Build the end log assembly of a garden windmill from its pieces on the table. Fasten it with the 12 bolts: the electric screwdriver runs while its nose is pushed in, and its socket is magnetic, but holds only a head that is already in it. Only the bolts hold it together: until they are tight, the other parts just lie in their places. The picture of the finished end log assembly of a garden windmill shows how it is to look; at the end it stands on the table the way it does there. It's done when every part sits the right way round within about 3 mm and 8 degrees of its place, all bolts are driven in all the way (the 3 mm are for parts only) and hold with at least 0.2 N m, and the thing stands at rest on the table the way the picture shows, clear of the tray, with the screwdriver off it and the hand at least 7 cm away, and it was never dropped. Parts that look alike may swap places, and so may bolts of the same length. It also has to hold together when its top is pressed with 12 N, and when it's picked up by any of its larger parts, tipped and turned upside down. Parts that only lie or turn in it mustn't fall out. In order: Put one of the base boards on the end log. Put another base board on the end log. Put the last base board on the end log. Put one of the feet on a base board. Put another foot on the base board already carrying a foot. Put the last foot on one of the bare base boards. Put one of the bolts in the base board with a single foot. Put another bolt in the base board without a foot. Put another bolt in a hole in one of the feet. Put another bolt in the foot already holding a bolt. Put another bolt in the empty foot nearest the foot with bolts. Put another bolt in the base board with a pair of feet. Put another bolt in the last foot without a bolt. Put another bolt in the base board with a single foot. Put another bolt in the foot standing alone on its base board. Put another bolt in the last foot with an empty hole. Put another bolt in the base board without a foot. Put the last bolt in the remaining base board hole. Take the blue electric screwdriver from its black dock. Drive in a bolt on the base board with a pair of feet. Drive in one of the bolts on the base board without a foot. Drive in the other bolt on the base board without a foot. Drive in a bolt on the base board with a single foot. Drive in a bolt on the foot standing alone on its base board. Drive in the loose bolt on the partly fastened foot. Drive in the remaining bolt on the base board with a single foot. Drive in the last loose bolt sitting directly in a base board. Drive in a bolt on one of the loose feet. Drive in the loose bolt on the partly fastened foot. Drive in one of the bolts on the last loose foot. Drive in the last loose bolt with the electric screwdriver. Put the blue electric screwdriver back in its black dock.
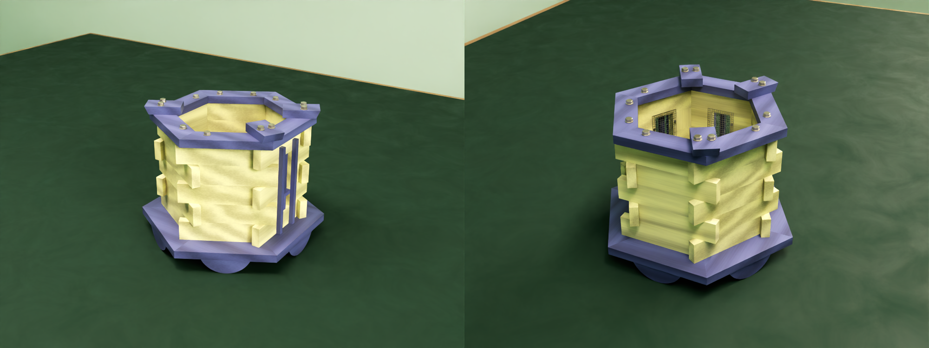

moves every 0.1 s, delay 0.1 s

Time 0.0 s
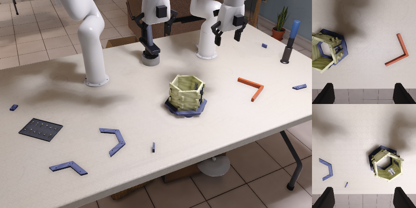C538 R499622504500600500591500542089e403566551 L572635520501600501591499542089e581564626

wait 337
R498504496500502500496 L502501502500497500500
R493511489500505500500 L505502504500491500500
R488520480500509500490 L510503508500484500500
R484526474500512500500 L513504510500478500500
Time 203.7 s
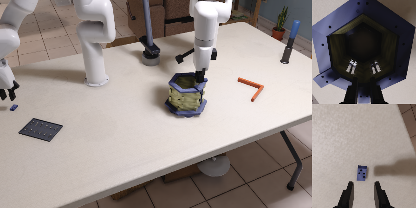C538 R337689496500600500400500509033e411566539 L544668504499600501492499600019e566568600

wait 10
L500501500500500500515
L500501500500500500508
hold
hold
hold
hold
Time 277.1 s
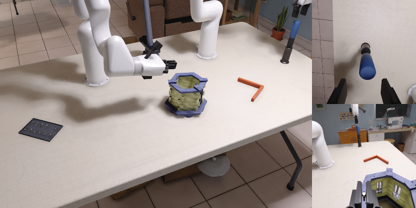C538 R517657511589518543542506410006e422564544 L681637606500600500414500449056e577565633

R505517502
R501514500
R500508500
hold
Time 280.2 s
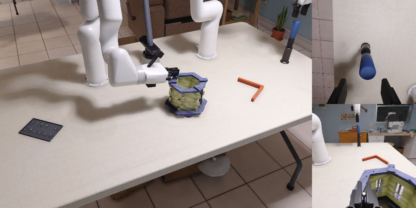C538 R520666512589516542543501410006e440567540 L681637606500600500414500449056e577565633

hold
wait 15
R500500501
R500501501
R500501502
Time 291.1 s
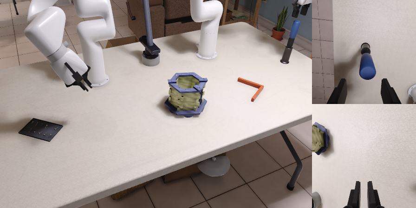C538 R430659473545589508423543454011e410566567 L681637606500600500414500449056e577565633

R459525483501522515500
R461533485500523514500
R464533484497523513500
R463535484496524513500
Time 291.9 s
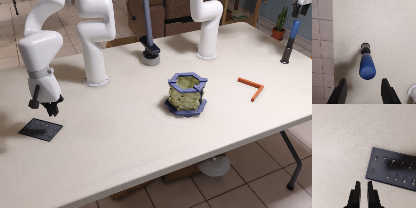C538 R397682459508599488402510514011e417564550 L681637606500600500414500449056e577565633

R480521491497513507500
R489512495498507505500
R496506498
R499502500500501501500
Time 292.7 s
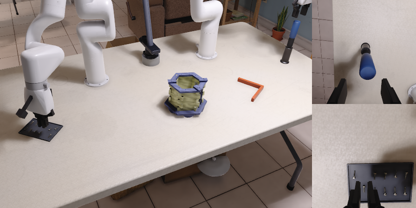C538 R388691455495599484406501534011e418565539 L681637606500600500414500449056e577565633

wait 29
R499500500
R495500503499501501500
R490500506497503501500
R487499507497504501500
R488499506497503501500
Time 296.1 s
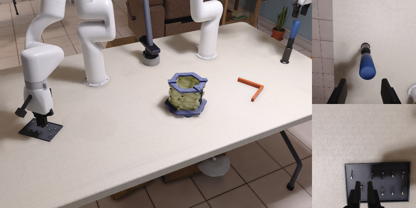C538 R386691456494598483407500536011e418565540 L681637606500600500414500449056e577565633

R492499503498502501500
hold
hold
hold
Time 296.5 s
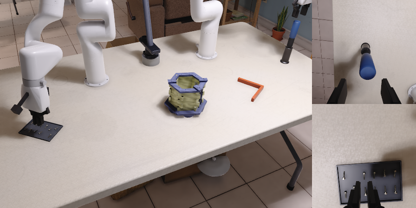C538 R383690458492598480408500539011e417565541 L681637606500600500414500449056e577565633

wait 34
R500501499
R497506495
R495511490500501500500
R495515489500502500500
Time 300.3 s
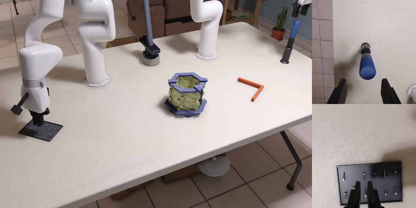C538 R382691457492598480408500539011e417565540 L681637606500600500414500449056e577565633

R495515490
R496514494500501500500
R498510497
R499506499
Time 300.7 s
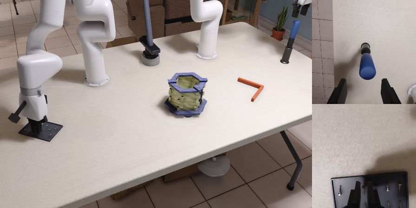C538 R380697453492598480409501541011e418568530 L681637606500600500414500449056e577565633

hold
hold
hold
hold
hold
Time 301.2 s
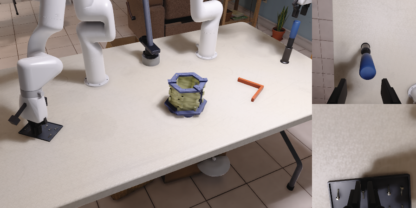C538 R380699453492598480409501541011e418568528 L681637606500600500414500449056e577565633

R500501500
R500502500
R500504500
R500503499
R500503499
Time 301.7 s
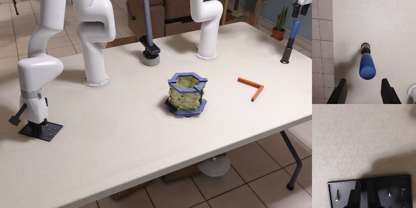C538 R380700453492598480409501541011e418569527 L681637606500600500414500449056e577565633

R500503499
R500504501
R500504501
R500503501
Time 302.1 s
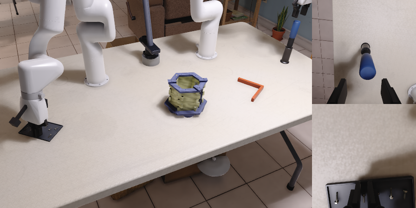C538 R380701453492598480409501541011e418569526 L681637606500600500414500449056e577565633

R500500500
hold
hold
hold
hold
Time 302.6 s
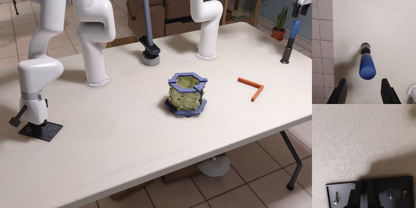C538 R380701453492598480409501541011e418569526 L681637606500600500414500449056e577565633

hold
R500500500500500500489
hold
hold
R501500500
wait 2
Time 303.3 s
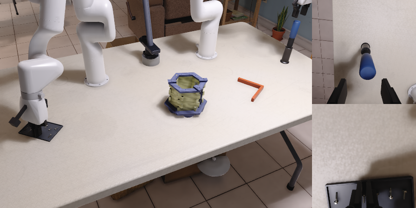C538 R380701453492598480409501541006e418569526 L681637606500600500414500449056e577565633

hold
hold
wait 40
R500494500
R500482500
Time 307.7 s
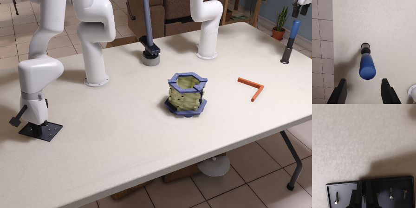C538 R380701453492598480409501541006e418569526 L681637606500600500414500449056e577565633

R505471499
R516467498500501500500
R527466496500502501500
R534463495499502501500
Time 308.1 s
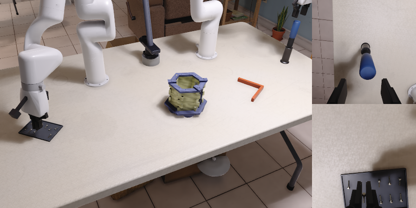C538 R385689452491597480409501541006e418566536 L681637606500600500414500449056e577565633

R538460494499502500500
R537461493499502500500
R538460491499502500500
R538461492499502500500
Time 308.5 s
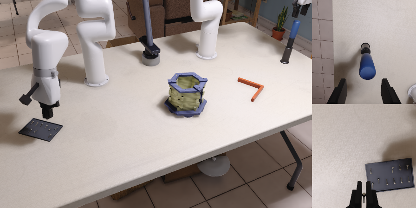C538 R400673449489597477410501545006e417564552 L681637606500600500414500449056e577565633

R539460491499502501500
R538459492499502501500
R539462495500502501500
R541464496499502500500
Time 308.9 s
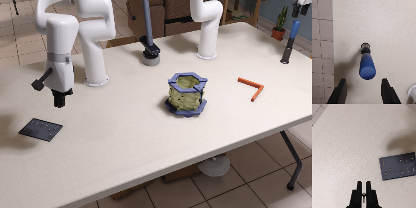C538 R415657447488596476412500547006e416564560 L681637606500600500414500449056e577565633

R544470500499502500500
R544476504499503500500
R546483509499502501500
R548491514499502501500
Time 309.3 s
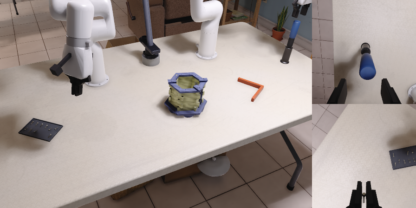C538 R433645447486596475414501551006e417565564 L681637606500600500414500449056e577565633

R551496518498502501500
R550498521497502502500
R551499523495502504500
R550498523492503507500
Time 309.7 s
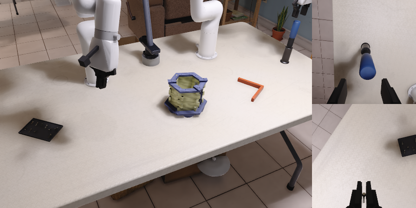C538 R453643455483594472415501553006e417565566 L681637606500600500414500449056e577565633

R548499522490503509500
R549499522488503511500
R548499521487503512500
R549500522486503513500
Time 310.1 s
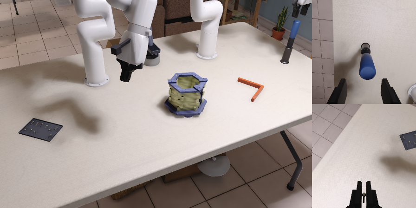C538 R473643465470586459418498557006e421565566 L681637606500600500414500449056e577565633

R548499522485503514500
R547501524485503514500
R545502526484504514500
R543505528484504514500
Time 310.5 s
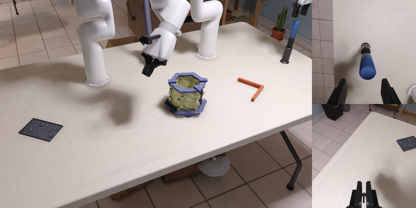C538 R493643474453569444421496561006e430564555 L681637606500600500414500449056e577565633

R538506530484503514500
R535510534484503515500
R532513538484503515500
R529516541484503515500
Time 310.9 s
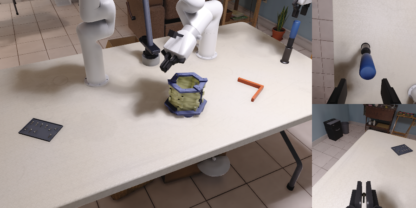C538 R508645487440546434424496565006e448571536 L681637606500600500414500449056e577565633

R529518544483502515500
R528518545483502514500
R526518543484503514500
R525516543484503514500
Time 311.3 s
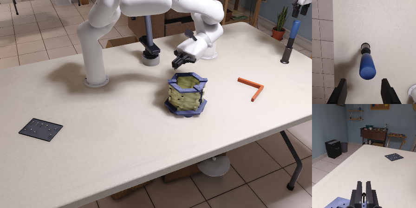C538 R520652505432518429427497569006e474588534 L681637606500600500414500449056e577565633

R520516536487502512500
R514516524491501509500
R507517512495501505500
R502519504
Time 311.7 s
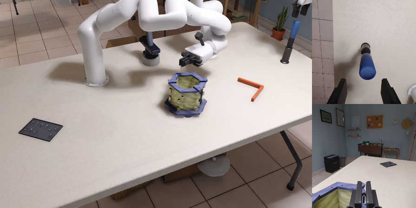C538 R528658518429497430430498571006e490608546 L681637606500600500414500449056e577565633

R500515500499500501500
hold
R500502499500500500500
hold
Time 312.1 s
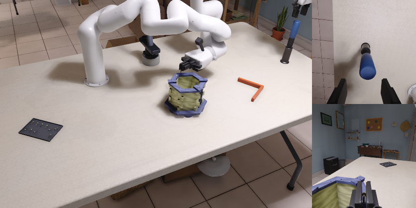C538 R528663518429495430430499571006e492613547 L681637606500600500414500449056e577565633

hold
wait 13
R500502500501500501500
R501504499
R501505499502500502500
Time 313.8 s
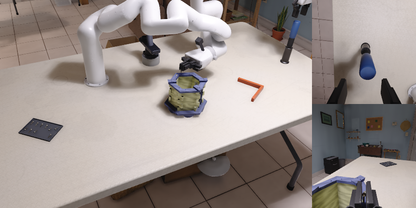C538 R528663518429495430430498571006e492613547 L681637606500600500414500449056e577565633

R501504499
R501504500
R500504500
R500504501
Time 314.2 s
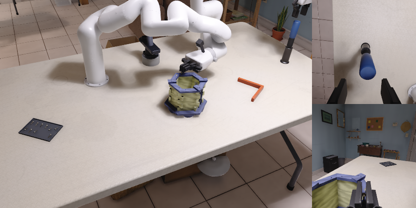C538 R528665518429495430430495571006e492614547 L681637606500600500414500449056e577565633

R500503501
R500503500
R500503500
hold
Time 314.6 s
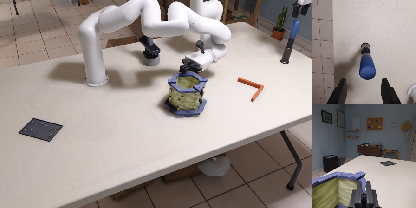C538 R528667518429495430430496571006e493615548 L681637606500600500414500449056e577565633

hold
hold
hold
hold
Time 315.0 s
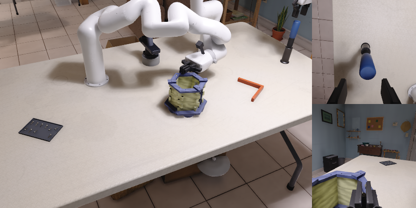C538 R528667518429495430430496571006e493616548 L681637606500600500414500449056e577565633

hold
hold
hold
hold
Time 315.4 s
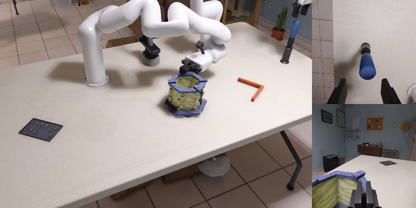C538 R528667518429495430430496571006e493616548 L681637606500600500414500449056e577565633

hold
hold
hold
hold
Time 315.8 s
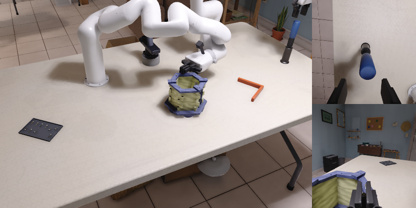C538 R528667518429495430430496571006e493616548 L681637606500600500414500449056e577565633

hold
R500500500500500500514
R500500500500500500506
hold
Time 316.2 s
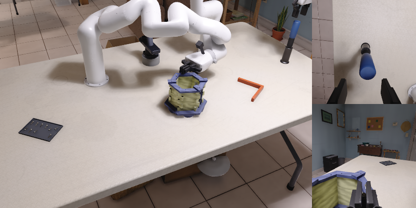C538 R528667518429495430430496571006e493616548 L681637606500600500414500449056e577565633

hold
hold
hold
hold
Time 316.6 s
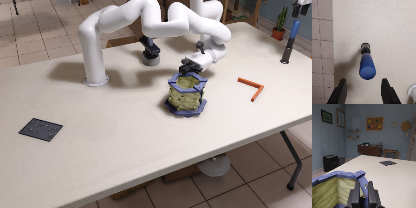C538 R528667518429495430430496571012e493616548 L681637606500600500414500449056e577565633

hold
hold
hold
hold
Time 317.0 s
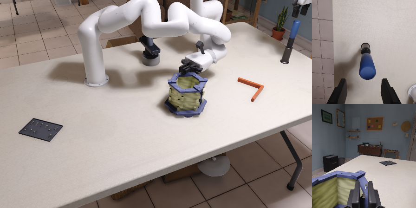C538 R528667518429495430430496571012e493616548 L681637606500600500414500449056e577565633

hold
hold
hold
hold
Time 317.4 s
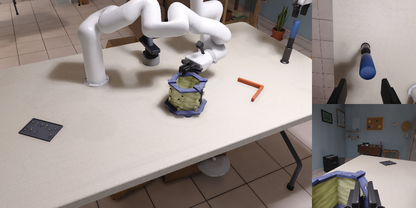C538 R528667518429495430430496571012e493616548 L681637606500600500414500449056e577565633

hold
hold
hold
hold
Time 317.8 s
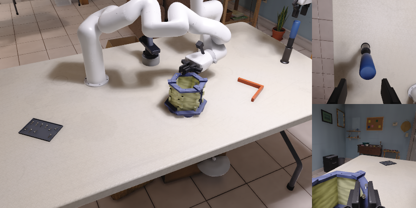C538 R528667518429495430430496571012e493616548 L681637606500600500414500449056e577565633

hold
hold
hold
hold
